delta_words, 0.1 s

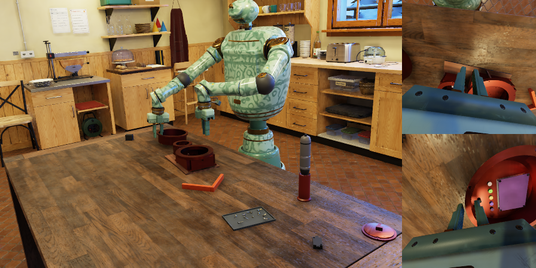R -264 560 1885, -8 100 -3, 93 9 35, 25. L -5 502 1695, 0 100 0, 43 0 -90, 16. Base. Camera 615, -2 29 96, 100 6 0

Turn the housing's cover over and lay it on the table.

R down 1 B500500500
